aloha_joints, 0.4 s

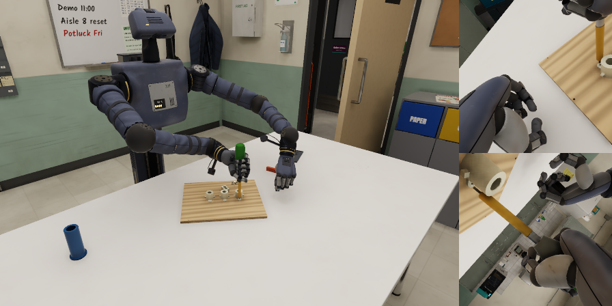R joints 74 7 -112 96 -11 -90 16, 591 11 145, 82 -57 -7, 56 81 -16, 0, tips 37 64 102, 19 34 72, 5 33 72, -9 28 69, -21 28 68. L joints 61 40 -72 70 95 -50 -27, 616 179 39, -13 -12 -98, -67 75 0, 4, tips 18 -33 106, 18 -61 108, 6 -44 74, -10 -40 66, -21 -39 59. Torso joints 667. Camera 1186 -616 624, -66 63 -41, 69 73 0
[1.063, 0.690, -1.260, 1.228, 1.656, -0.879, -0.466, 0.04, 0.018, -0.033, 0.106, 0.018, -0.061, 0.108, 0.006, -0.044, 0.074, -0.010, -0.040, 0.066, -0.021, -0.039, 0.059, 1.284, 0.129, -1.947, 1.678, -0.187, -1.575, 0.288, 0.00, 0.037, 0.064, 0.102, 0.019, 0.034, 0.072, 0.005, 0.033, 0.072, -0.009, 0.028, 0.069, -0.021, 0.028, 0.068, 0.667]

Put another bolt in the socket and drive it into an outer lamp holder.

[1.063, 0.691, -1.260, 1.231, 1.655, -0.878, -0.465, 0.04, 0.018, -0.033, 0.106, 0.018, -0.060, 0.108, 0.006, -0.044, 0.074, -0.010, -0.040, 0.066, -0.021, -0.040, 0.059, 1.279, 0.129, -1.937, 1.681, -0.179, -1.571, 0.291, 0.00, 0.035, 0.066, 0.101, 0.021, 0.045, 0.056, 0.005, 0.043, 0.056, -0.010, 0.042, 0.050, -0.022, 0.041, 0.046, 0.667]
